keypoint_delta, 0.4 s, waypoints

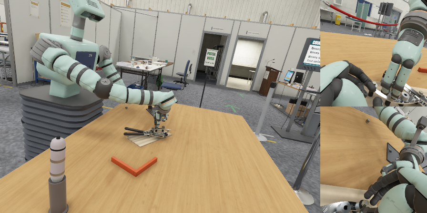R 39 399 925, 0 100 0, -14 0 99, 13, tips 12 27 104, 20 52 105, 5 52 106. L 43 395 974, -39 50 -77, -89 0 45, 5, tips 15 -27 90, 15 -52 92, 5 -36 62. Base. Camera 449, 4 30 95, 99 -14 0

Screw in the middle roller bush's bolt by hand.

R499500500499499510502499490t501506499i500496500m500495500 L500500500504500498496500502t500500500i500500500m500500500 B500501500
